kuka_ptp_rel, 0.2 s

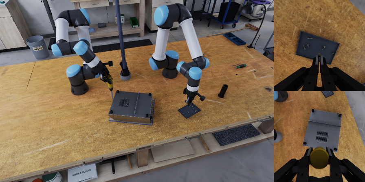R joints 2 -31 127 103 62 -74, 345 -161 286, 9 47 -88, 98 -20 0, 36. L joints -10 7 126 137 92 -155, 524 375 83, 4 5 -100, 57 -82 -2, 3. Camera 1235 -184 999, -71 17 -69, 25 97 -2

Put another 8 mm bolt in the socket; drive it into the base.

R: GRIP(26.2)
L: PTP_REL {A1 3.61, A2 -2.64, A3 -0.31, A4 0.49, A5 4.26, A6 13.99}
L: GRIP(3.5)
